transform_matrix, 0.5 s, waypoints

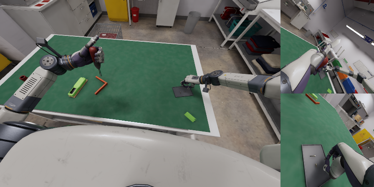R 586 -276 31, 6 7 -100, 45 89 9, 0, tips 18 40 105, 19 53 107, 6 45 63, -10 43 56, -22 42 51. L 445 226 371, -16 -99 0, -99 16 0, 0, tips 67 -95 78, 22 -42 85, 5 -37 79, -11 -35 75, -29 -49 79. Base. Head 9 60. Camera 116 10 654, 49 7 -87, 15 -99 0
right matrix: -0.889 0.454 0.055 0.586 0.457 0.886 0.072 -0.276 -0.016 0.089 -0.996 0.031; gripper: 0.000; thumb: 0.018 0.040 0.105; index: 0.019 0.053 0.107; middle: 0.006 0.045 0.063; ring: -0.010 0.043 0.056; little: -0.022 0.042 0.051
left matrix: 0.000 -0.988 -0.156 0.445 0.000 0.156 -0.988 0.226 1.000 0.000 0.000 0.371; gripper: 0.000; thumb: 0.067 -0.095 0.078; index: 0.022 -0.042 0.085; middle: 0.005 -0.037 0.079; ring: -0.011 -0.035 0.075; little: -0.029 -0.049 0.079
base: 0.000 0.000 0.000
head: 0.151 1.047

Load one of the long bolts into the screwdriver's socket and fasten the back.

right matrix: -0.939 0.328 0.102 0.575 0.334 0.941 0.057 -0.274 -0.078 0.088 -0.993 0.065; thumb: 0.018 0.046 0.102; index: 0.020 0.046 0.104; little: -0.021 0.042 0.052
left matrix: -0.002 -0.988 -0.156 0.444 -0.006 0.156 -0.988 0.226 1.000 -0.001 -0.006 0.371; thumb: 0.064 -0.096 0.080; index: 0.021 -0.042 0.079; middle: 0.005 -0.038 0.073; ring: -0.011 -0.035 0.071
head: 0.148 1.046
